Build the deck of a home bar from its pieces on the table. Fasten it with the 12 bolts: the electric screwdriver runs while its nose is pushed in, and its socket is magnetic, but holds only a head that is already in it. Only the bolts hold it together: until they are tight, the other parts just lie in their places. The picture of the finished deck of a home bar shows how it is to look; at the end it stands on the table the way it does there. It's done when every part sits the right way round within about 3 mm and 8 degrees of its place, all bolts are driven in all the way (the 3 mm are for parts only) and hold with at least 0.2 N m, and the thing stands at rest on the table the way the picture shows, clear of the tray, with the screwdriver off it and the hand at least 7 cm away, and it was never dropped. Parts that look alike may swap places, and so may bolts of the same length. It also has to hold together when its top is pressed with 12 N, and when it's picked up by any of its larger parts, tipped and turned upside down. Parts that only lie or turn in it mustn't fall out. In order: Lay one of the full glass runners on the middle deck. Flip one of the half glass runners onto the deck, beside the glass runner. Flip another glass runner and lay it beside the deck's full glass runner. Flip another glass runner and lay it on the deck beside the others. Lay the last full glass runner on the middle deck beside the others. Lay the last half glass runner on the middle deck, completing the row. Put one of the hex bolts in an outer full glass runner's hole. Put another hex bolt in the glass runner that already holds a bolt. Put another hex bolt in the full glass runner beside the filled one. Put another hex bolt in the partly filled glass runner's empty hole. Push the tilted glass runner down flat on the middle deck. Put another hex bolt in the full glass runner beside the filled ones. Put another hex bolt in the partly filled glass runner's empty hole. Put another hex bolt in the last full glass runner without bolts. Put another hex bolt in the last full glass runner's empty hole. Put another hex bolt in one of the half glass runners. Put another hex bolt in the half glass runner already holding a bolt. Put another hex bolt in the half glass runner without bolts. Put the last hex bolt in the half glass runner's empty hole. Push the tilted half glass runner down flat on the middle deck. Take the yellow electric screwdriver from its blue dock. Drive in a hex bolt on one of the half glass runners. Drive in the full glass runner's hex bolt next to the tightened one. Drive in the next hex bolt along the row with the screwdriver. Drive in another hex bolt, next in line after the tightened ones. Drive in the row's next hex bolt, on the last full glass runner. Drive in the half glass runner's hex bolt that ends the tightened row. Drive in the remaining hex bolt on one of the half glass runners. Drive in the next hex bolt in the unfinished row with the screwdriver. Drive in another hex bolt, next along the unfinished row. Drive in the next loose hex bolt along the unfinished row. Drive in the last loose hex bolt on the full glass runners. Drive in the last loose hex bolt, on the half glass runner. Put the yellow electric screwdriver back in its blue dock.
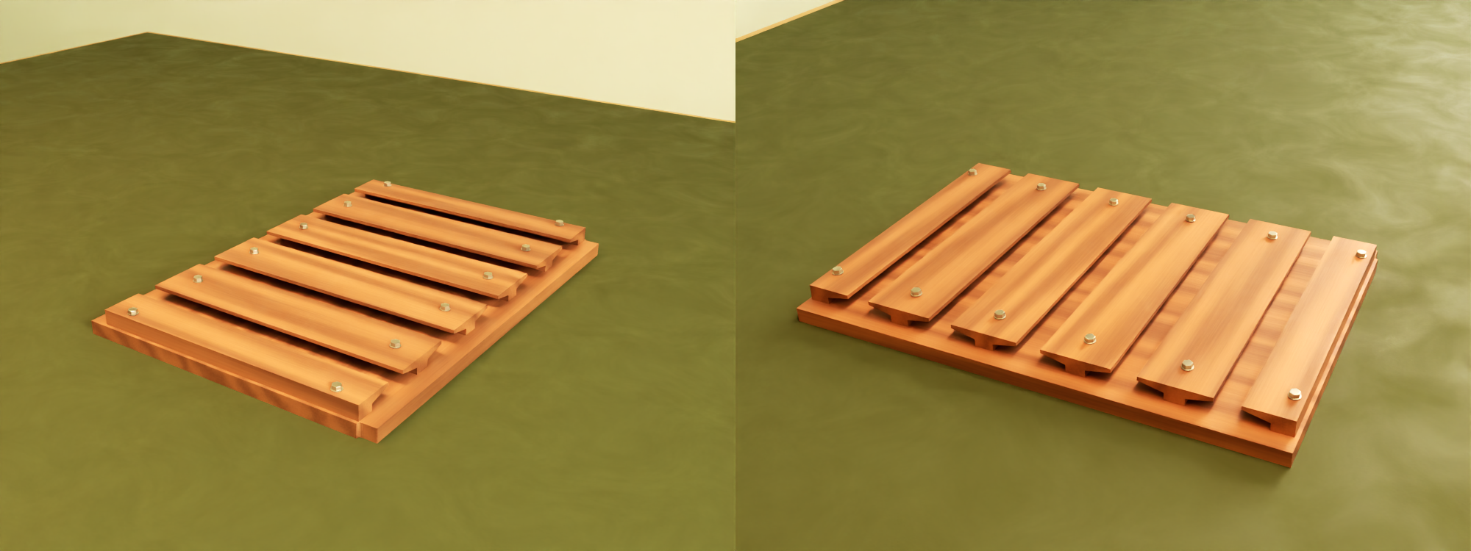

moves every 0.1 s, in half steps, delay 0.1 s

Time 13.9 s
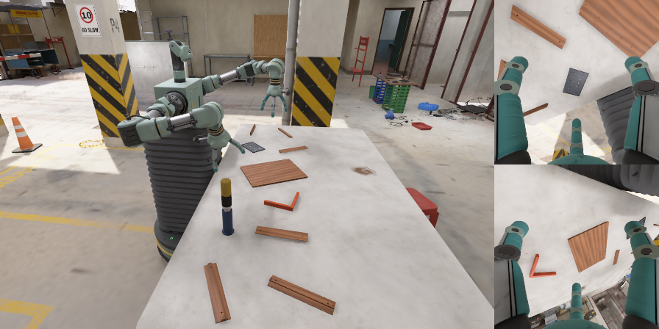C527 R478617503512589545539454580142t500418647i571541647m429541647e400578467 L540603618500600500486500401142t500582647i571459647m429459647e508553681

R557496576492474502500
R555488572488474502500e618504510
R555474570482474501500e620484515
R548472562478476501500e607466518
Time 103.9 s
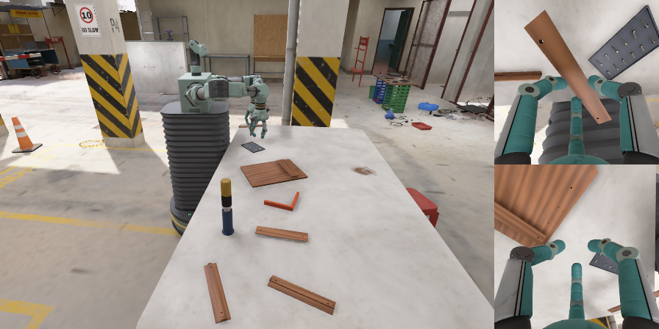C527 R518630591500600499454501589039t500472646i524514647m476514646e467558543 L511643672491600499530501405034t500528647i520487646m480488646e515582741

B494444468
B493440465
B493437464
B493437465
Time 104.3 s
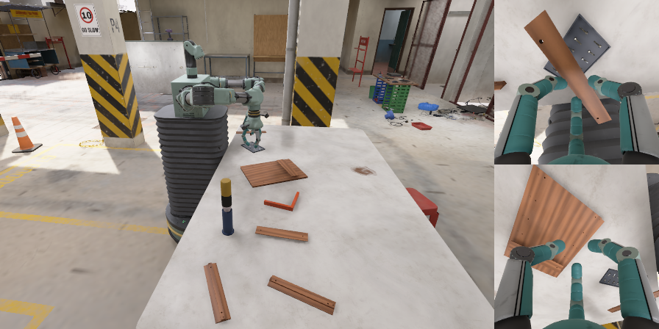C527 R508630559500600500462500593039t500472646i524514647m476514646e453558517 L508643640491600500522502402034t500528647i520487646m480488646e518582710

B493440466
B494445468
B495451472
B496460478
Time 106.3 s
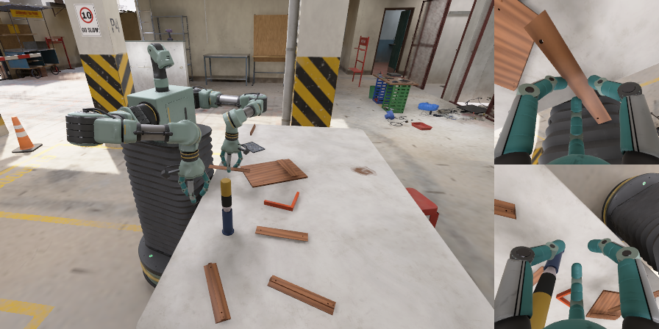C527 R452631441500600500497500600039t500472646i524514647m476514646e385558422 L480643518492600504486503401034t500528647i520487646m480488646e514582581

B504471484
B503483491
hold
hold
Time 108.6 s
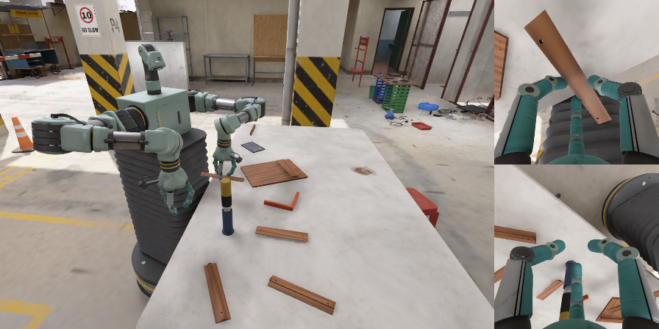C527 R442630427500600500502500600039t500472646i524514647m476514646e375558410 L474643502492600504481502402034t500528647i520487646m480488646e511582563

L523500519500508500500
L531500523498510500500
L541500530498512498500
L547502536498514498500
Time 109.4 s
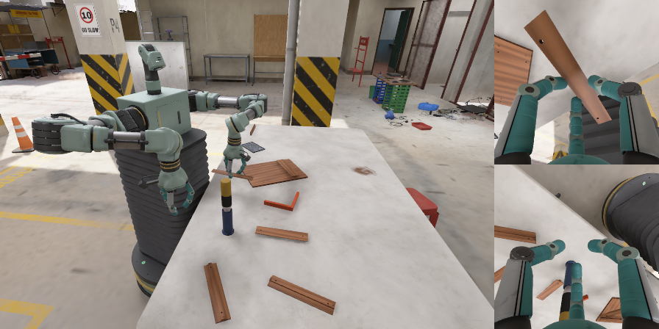C527 R442630427500600500502500600039t500472646i524514647m476514646e375558410 L486644510493600504469502405034t500528647i520487646m480488646e514580573

L580504555498522498500
L582504557498524498500
L580504559498524498500
L580504559500524498500
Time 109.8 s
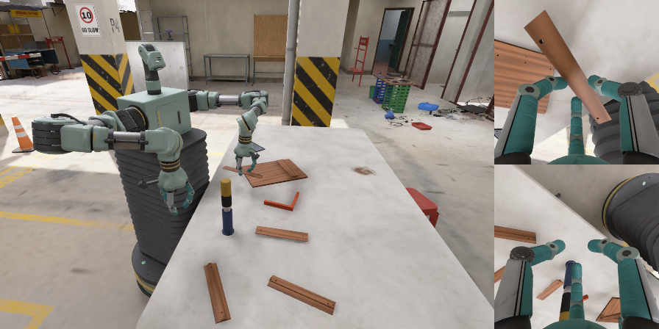C527 R442630427500600500502500600039t500472646i524514647m476514646e375558410 L498645518494600504458501409034t500528647i520487646m480488646e516578583

L580504559500524498500
L580506557500524498500
L580506557498524498500
L578506557498524498500
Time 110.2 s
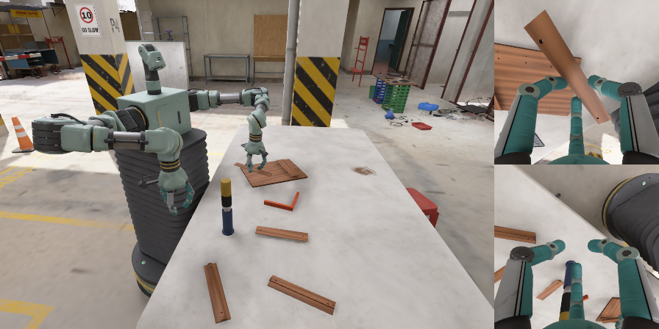C527 R442630427500600500502500600039t500472646i524514647m476514646e375558410 L511646527496600505447502416034t500528647i520487646m480488646e516577593

L580504557498524498500
L580502557500524498500
L582502559500524498500
L582504557500524498500
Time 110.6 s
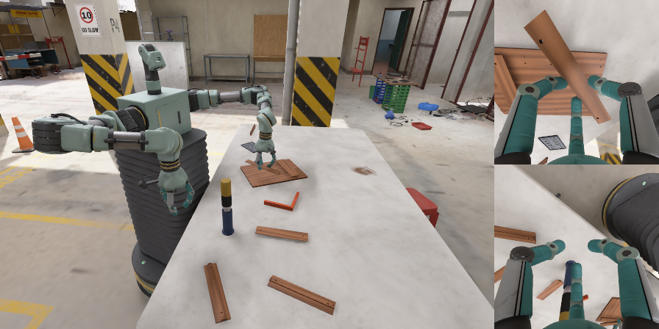C527 R442630427500600500502500600039t500472646i524514647m476514646e375558410 L523647535497600504436502423034t500528647i520487646m480488646e516576601

L582504557498524498500
L582506557498524498500
L582506559498524498500
L582506559500526498500
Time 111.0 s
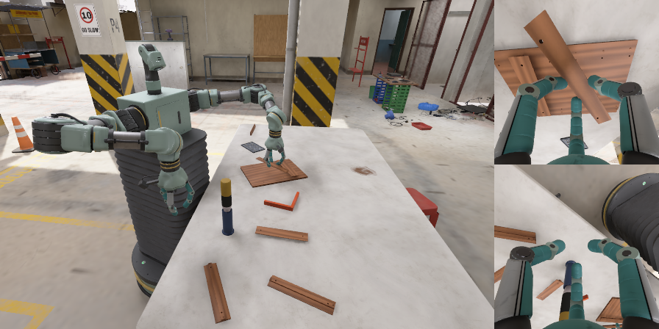C527 R442630427500600500502500600039t500472646i524514647m476514646e375558410 L536648543498600504427502432034t500528647i520487646m480488646e516575607

L582504557500524498500
L580504557500524498500
L578504557500524498500
L578504557498524498500
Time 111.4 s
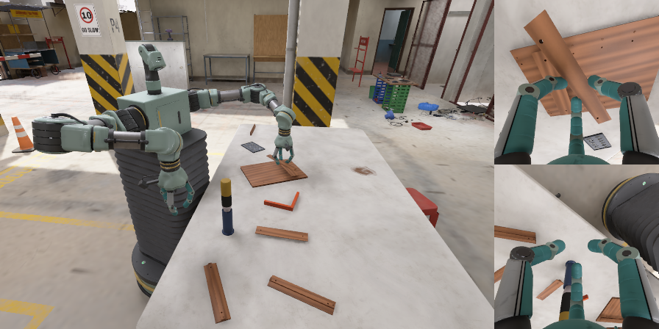C527 R442630427500600500502500600039t500472646i524514647m476514646e375558410 L548650552500600504419502442034t500528647i520487646m480488646e515575610

L578504557498524498500
L578504557498524498500
L574506555500524498500
L572510553500522498500
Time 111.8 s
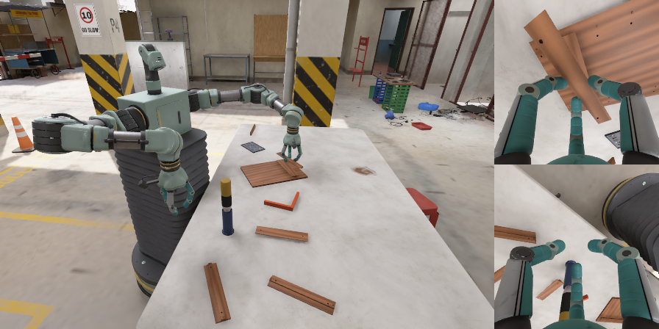C527 R442630427500600500502500600039t500472646i524514647m476514646e375558410 L561651560501600503412502452034t500528647i520487646m480488646e515576611

L566514549500520498500
L560516544500518498500
L553518538500516498500
L545518532500514498500
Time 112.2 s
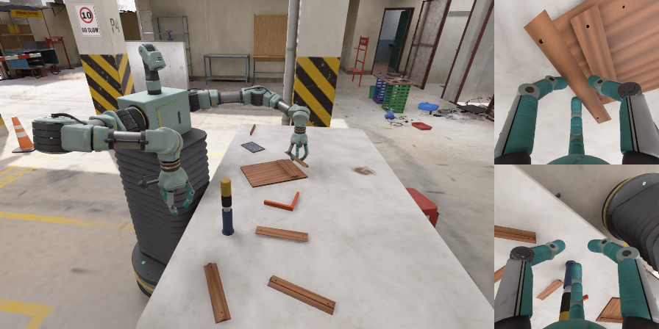C527 R442630427500600500502500600039t500472646i524514647m476514646e375558410 L571653567501600503408502462034t500528647i520487646m480488646e515578609

L535518525498512498500
L527518521
L519516517500506498500
L512518512500504498500
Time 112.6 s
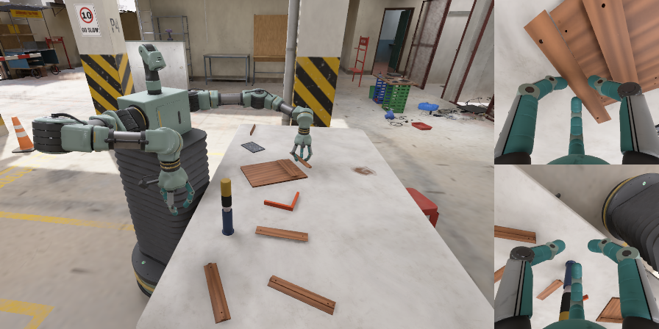C527 R442630427500600500502500600039t500472646i524514647m476514646e375558410 L577657572502600502405503468034t500528647i520487646m480488646e516582605

L506516508
L502514504
L500508502
hold
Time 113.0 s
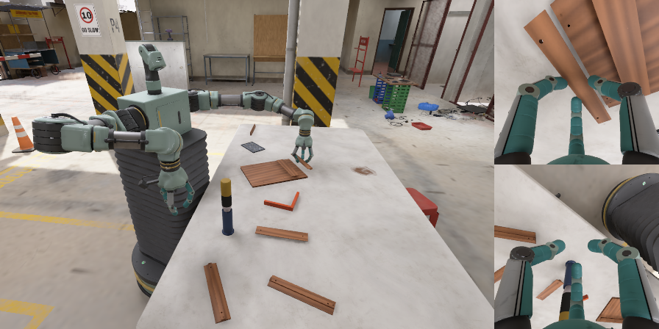C527 R442630427500600500502500600039t500472646i524514647m476514646e375558410 L579659572503600502405503469034t500528647i520487646m480488646e516584604

hold
L496498502
L496498502
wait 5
L492500500
L486502499
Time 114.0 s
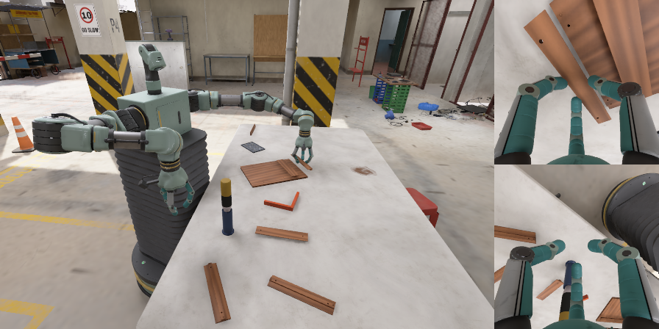C527 R442630427500600500502500600039t500472646i524514647m476514646e375558410 L579660572503600502405503469034t500528647i520487646m480488646e516584604

L478506497500502502500
L472510495
L466514493500502504500
L462516491500500504500
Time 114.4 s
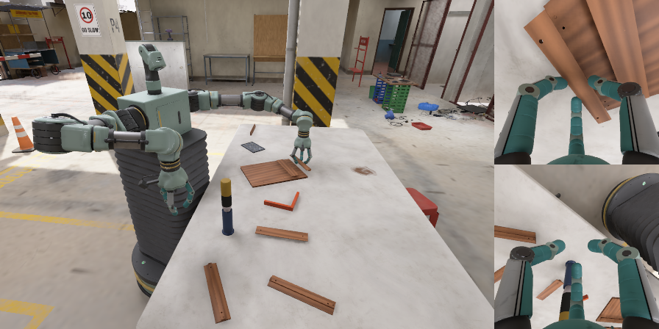C527 R442630427500600500502500600039t500472646i524514647m476514646e375558410 L576661572502600502405503469034t500528647i520487646m480488646e516584606

L468516493500500504500
L476516495
L486512497
L492508500
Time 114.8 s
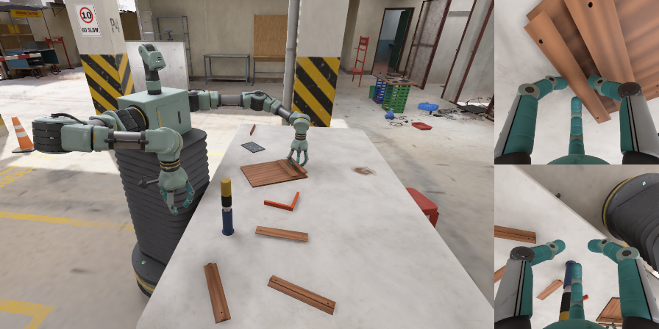C527 R442630427500600500502500600039t500472646i524514647m476514646e375558410 L572664571500600502405501470034t500528647i520487646m480488646e515585608

L496504500
hold
hold
hold
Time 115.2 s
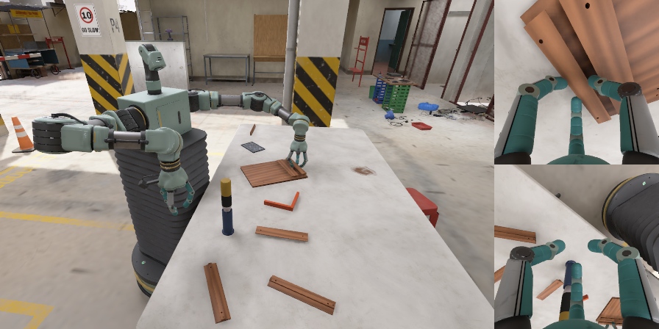C527 R442630427500600500502500600039t500472646i524514647m476514646e375558410 L571665570500600502405501470034t500528647i520487646m480488646e515586608

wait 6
L498500500
L498502500
L496504500
L496502502
hold
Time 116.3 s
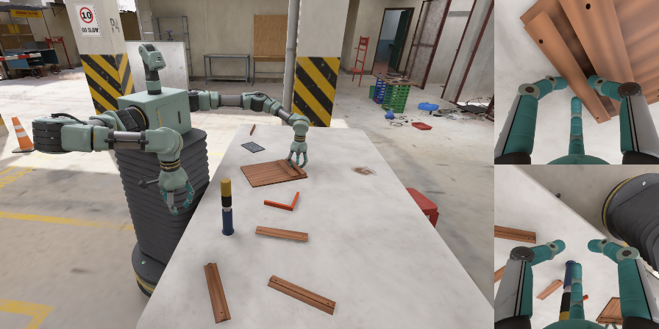C527 R442630427500600500502500600039t500472646i524514647m476514646e375558410 L571666570500600502405501470034t500528647i520487646m480488646e515586608

hold
L498498502
hold
Lm501505499
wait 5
Lt500495498i499503499m501503499
Lt500499500i500501500m500501500
Lt500501500i501499500m499499500
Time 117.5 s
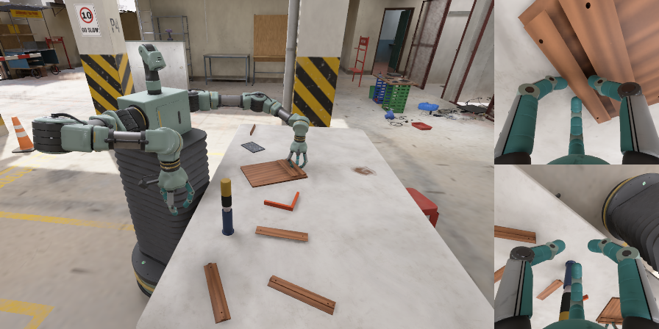C527 R442630427500600500502500600039t500472646i524514647m476514646e375558410 L571666570500600502405501470034t500528647i520487646m480488646e515586608

L498496502t500502500i502499500m498499500
hold
Lt500501500i503499500m497499500
Lt500503500i504498500m496498500
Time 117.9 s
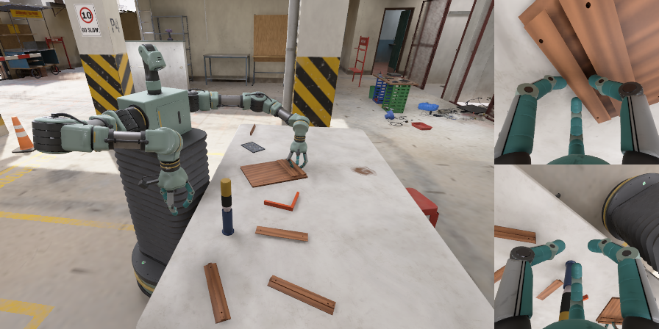C527 R442630427500600500502500600039t500472646i524514647m476514646e375558410 L571666570500600502405501470037t500529647i521487646m479487646e515586608

Li504498500
L500498502t500503500
Lt500503500
L500498498
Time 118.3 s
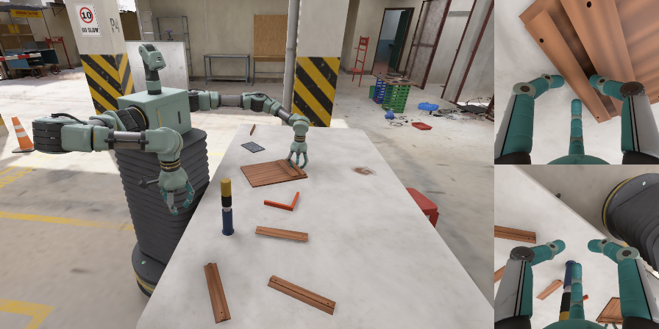C527 R442630427500600500502500600039t500472646i524514647m476514646e375558410 L571666570500600502405501470044t500530647i525485646m475485646e515586608

L500496492
L503494484t500502501
L505494476
L507494468t500501501
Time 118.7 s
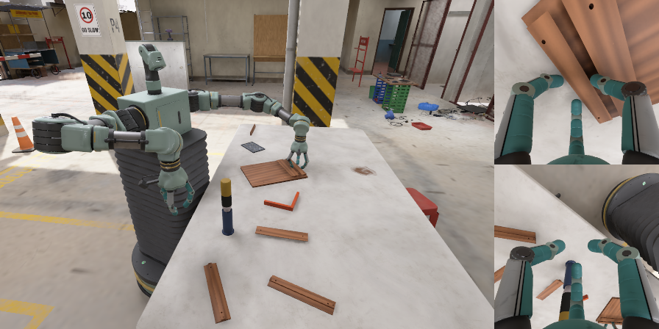C527 R442630427500600500502500600039t500472646i524514647m476514646e375558410 L572666570500600502405501470045t500532646i526484647m475485646e516587607

L509494462
L510492460t500499500
L507488462500500500500
L505482470
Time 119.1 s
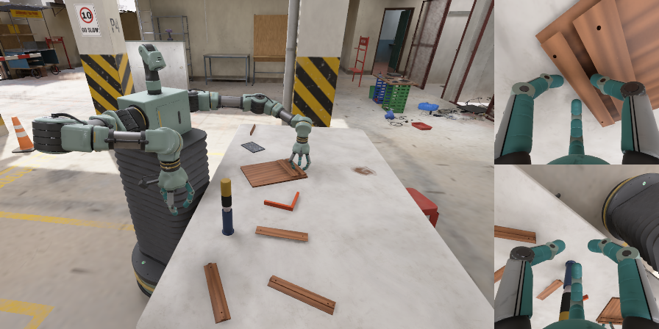C527 R442630427500600500502500600039t500472646i524514647m476514646e375558410 L574666564500600502405501470045t500532647i526484647m475485646e516587599

L501478484m499500500
L498468500
L493454514
L491442524
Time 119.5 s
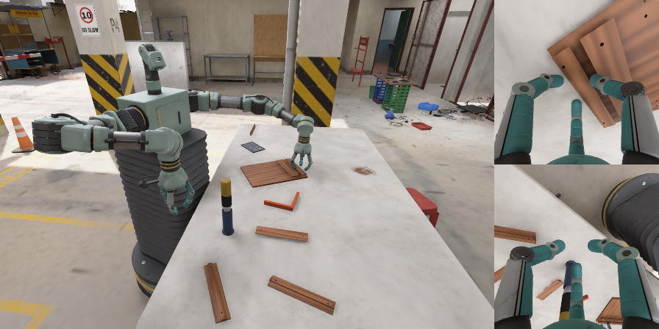C527 R442630427500600500502500600039t500472646i524514647m476514646e375558410 L574663560500600502405501470045t500531647i526484647m474485646e516586596

L489434526
L489438526
L491446520
L493462514
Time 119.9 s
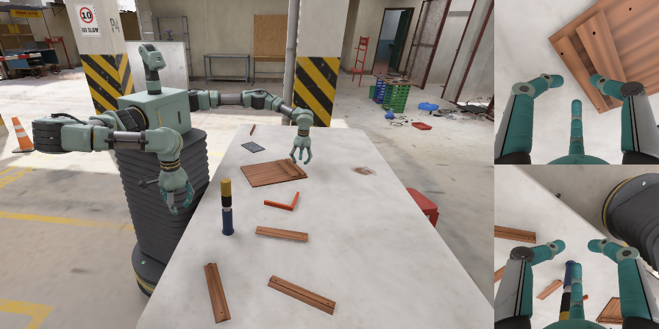C527 R442630427500600500502500600039t500472646i524514647m476514646e375558410 L573655564500600502405501470045t500531647i526484647m474485646e516580602

L494476508
hold
hold
hold
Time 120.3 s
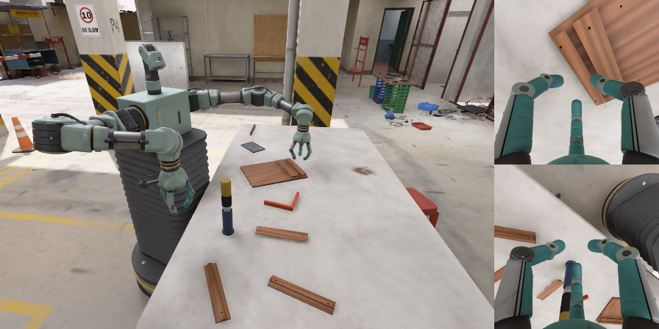C527 R442630427500600500502500600039t500472646i524514647m476514646e375558410 L573650565500600502405501470045t500531647i526484647m474485646e516577604

L498498502
hold
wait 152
B500499500
B501495501
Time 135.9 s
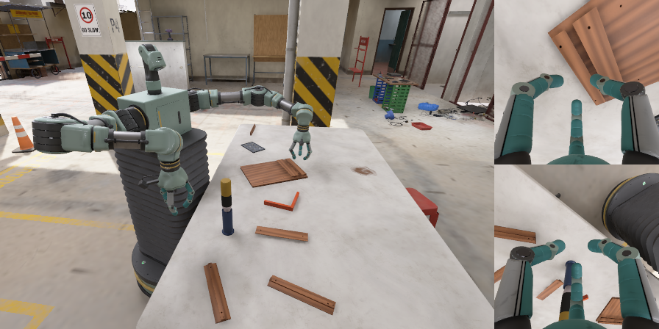C527 R442630427500600500502500600039t500472646i524514647m476514646e375558410 L573650565500600502405501470045t500531647i526484647m474485646e516577604

B503489502
B506483503
B508476503
B510469504
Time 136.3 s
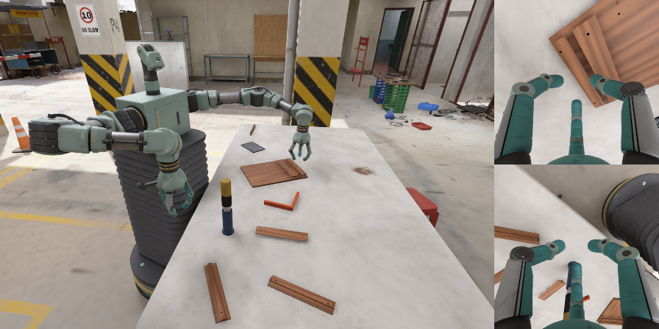C527 R442630423500600499501501600039t500472646i524514647m476514646e375558406 L572650562500600502405500469045t500531647i526484647m474485646e515577601

B511463506
B513457507
B515452507
B517447508
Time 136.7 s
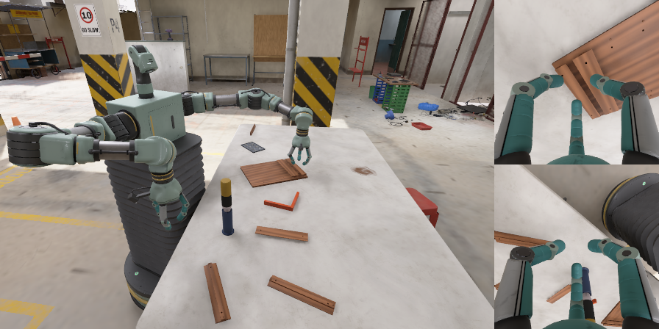C527 R441630407500600500500500600039t500472646i524514647m476514646e374558391 L569650549500600502405500468045t500531647i526484647m474485646e511577588

B518442509
B520438509
B521434509
B522431510
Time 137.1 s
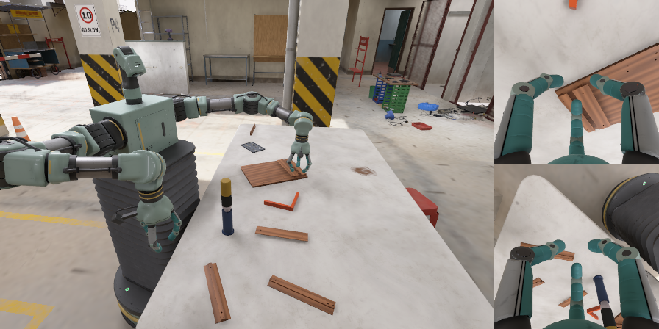C527 R440630384500600500497500600039t500472646i524514647m476514646e374558367 L564650528500600502406500465045t500531647i526484647m474485646e506577567

B522429511
B523428511
B524426511
B524425512
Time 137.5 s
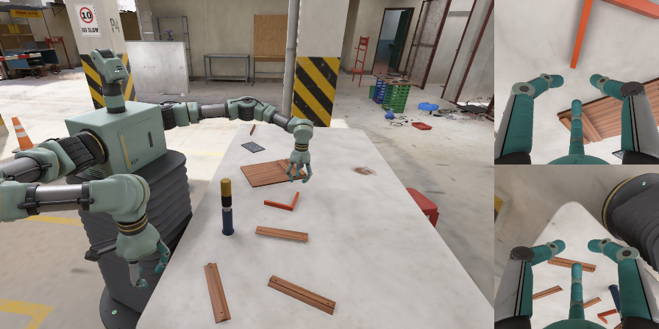C527 R440630356500600500494500600039t500472646i524514647m476514646e374558338 L559650504500600502407501463045t500531647i526484647m474485646e500577541

B524425512
B523426511
B523427511
B522429511
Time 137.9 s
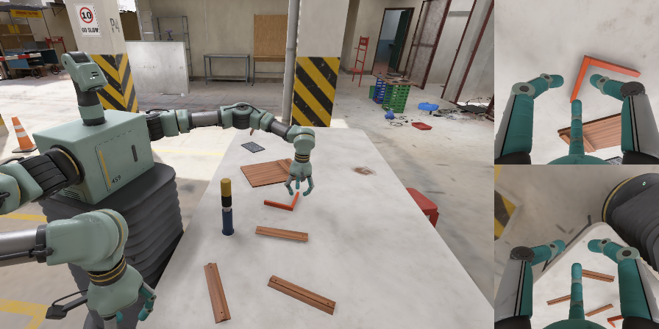C527 R440630326500600500491500600039t500472646i524514647m476514646e375558306 L555650478500600502409501460045t500531647i526484647m474485646e495577514

B522432510
B521435509
B520438509
B518442509
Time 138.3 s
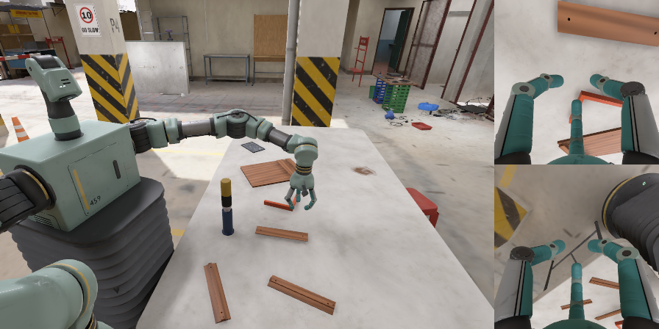C527 R442630299500600500488500599039t500472646i524514647m476514646e377558277 L552650454500600502410501457045t500531647i526484647m474485646e491577488

B516447508
B515452507
B513457507
B512463506
